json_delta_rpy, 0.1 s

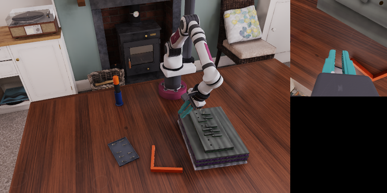R 387 -96 921, -35 -32 -88, 91 13 -40, 12. Camera 1127 -416 1604, -79 17 -59, 25 97 -5

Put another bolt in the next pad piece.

{"arm": {"position": {"x": 5.7, "y": -24.4, "z": -3.9}, "rotation": {"roll": -6.1, "pitch": -1.6, "yaw": 1.6}}}
